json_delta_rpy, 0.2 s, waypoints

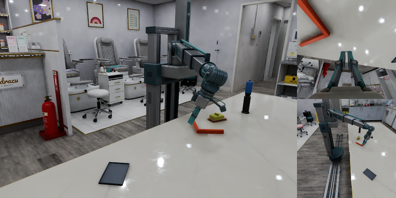R 552 -531 86, -35 -17 -92, 43 -90 1, 6. Base. Camera 1037 -1268 425, -70 66 -27, 69 73 0

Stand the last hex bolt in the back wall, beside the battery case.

{"arm": {"position": {"x": -5.1, "y": 73.3, "z": 1.4}, "rotation": {"roll": 2.5, "pitch": -4.5, "yaw": -9.6}, "grip": 0.00}, "base": {"forward": 0.0, "left": 0.3, "turn_left": 0.0}}
